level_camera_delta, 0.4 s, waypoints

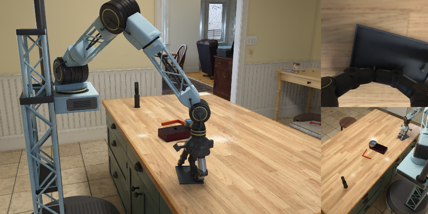R 147 593 1097, -1 100 0, -27 0 96, 0, tips 0 -13 158, 30 117 164, 0 10 160, -30 119 162. Camera 1362, 0 26 96, 100 0 0

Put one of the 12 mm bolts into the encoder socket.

R500493499500500500500t500501499i500501499m500498499r500495504
